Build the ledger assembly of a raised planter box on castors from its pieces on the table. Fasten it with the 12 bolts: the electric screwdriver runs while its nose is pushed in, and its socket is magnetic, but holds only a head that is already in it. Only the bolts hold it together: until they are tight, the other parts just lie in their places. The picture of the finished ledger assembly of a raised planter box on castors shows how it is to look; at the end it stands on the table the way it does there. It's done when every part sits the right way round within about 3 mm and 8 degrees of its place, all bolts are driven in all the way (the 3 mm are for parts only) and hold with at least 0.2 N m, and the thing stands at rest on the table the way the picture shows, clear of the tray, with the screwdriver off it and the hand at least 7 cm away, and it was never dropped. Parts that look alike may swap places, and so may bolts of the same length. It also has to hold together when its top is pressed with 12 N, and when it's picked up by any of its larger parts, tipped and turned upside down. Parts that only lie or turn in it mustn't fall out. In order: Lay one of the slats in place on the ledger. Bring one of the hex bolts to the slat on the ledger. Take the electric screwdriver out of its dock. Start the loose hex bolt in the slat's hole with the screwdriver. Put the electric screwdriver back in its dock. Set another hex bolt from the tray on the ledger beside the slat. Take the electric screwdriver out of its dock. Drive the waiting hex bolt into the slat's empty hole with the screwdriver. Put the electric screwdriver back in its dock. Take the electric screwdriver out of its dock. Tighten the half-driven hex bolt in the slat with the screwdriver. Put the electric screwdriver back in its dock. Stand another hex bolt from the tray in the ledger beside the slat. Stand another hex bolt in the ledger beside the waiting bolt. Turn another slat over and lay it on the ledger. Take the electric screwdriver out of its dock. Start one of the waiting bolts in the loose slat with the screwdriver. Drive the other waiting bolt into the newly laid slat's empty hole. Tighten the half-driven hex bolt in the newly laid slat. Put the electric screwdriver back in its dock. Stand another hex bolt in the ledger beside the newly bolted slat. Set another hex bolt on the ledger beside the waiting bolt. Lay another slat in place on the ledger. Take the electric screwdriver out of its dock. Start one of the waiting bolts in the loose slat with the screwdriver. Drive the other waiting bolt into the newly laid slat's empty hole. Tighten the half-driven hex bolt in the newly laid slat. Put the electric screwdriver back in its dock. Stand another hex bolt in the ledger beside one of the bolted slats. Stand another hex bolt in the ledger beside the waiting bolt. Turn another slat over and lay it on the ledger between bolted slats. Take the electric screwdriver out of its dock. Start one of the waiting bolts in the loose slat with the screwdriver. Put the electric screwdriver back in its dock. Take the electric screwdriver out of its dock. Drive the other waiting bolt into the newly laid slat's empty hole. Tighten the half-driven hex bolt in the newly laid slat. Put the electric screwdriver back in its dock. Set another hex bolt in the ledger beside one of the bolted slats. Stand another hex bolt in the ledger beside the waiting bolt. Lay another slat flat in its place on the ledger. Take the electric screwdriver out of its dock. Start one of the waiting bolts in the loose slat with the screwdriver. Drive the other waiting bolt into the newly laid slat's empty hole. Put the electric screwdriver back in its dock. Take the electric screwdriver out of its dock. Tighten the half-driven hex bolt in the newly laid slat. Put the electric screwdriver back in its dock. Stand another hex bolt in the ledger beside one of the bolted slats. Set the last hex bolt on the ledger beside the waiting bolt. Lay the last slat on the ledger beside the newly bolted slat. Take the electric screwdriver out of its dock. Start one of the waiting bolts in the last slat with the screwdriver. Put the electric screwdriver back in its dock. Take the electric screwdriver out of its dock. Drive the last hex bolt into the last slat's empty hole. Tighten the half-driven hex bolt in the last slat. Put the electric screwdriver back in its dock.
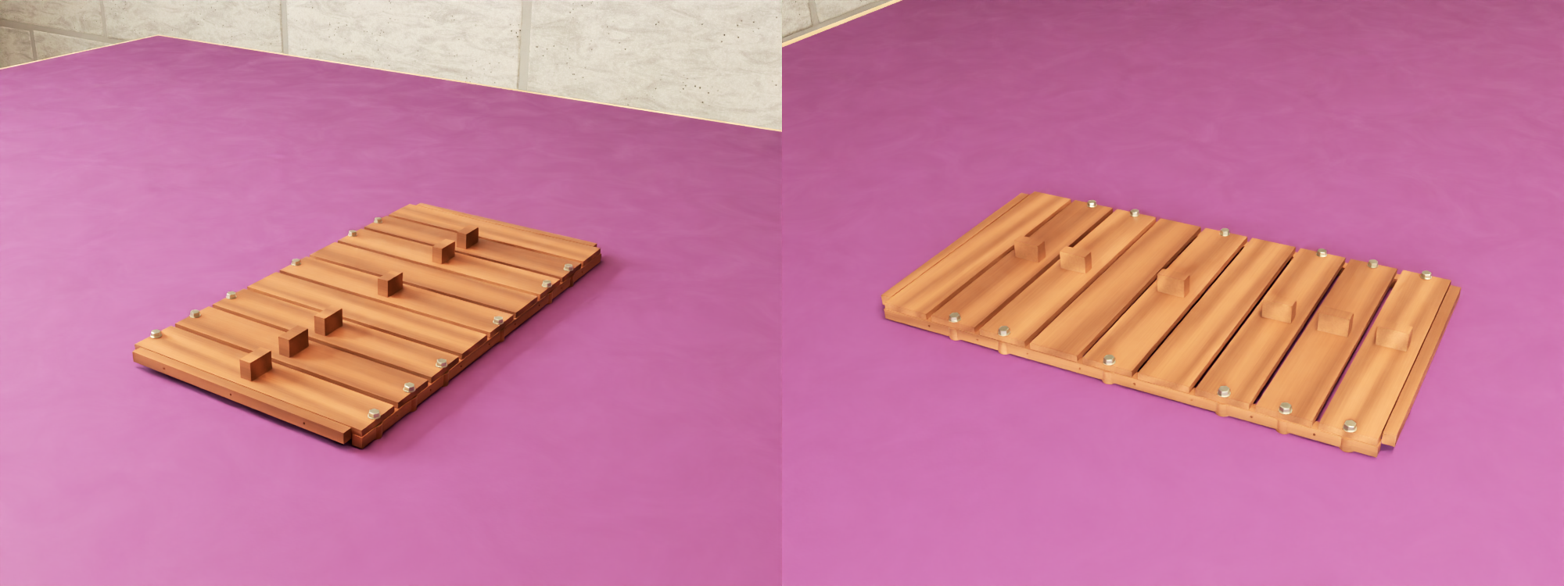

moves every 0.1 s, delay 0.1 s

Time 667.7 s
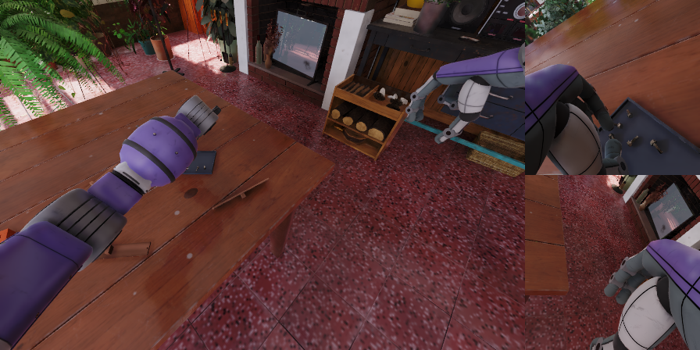C550 R577552331500600500478500598048t515515624i524578625m506578625r490540566e624538255 L439609366492600503594509467004t518467606i518439608m506457575r490460566e434568288 E499550

hold
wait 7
L501502501
L501503502
L501504503500499500500
